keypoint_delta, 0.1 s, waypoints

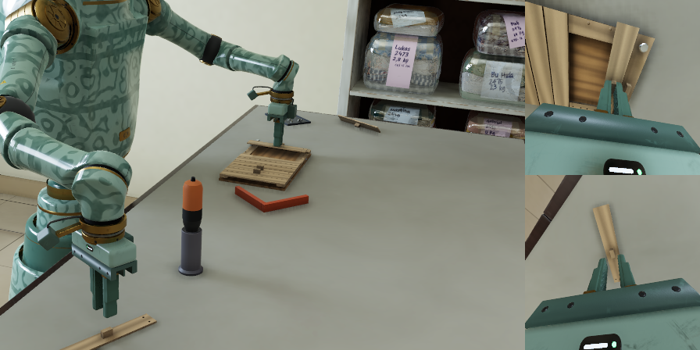R -215 582 953, 0 100 -1, -70 0 71, 20. L 81 599 1927, 0 100 0, 28 0 96, 7. Base. Camera 643, 2 34 94, 100 -6 0

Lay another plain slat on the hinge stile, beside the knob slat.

R501500499 L504507496499499494502499506 B500500500
